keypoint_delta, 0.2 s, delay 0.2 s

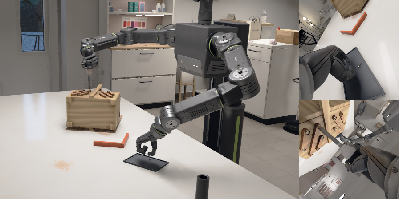R -293 329 1789, -41 22 -89, 91 18 -37, 0, tips 13 39 102, 17 47 104, 5 28 97, -11 39 103, -23 40 91. L 10 596 1386, 0 100 0, 88 0 -47, 3, tips 14 -27 90, 15 -51 92, 5 -36 62, -8 -34 55, -18 -32 50. Base. Camera 622, 1 26 97, 100 -4 0

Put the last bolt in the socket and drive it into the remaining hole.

R500499500501501500501501500t497511496i500491497m500499500l499499500 L500500500495499502502499498t500500500i500500500m500500499l500500500 B500500500
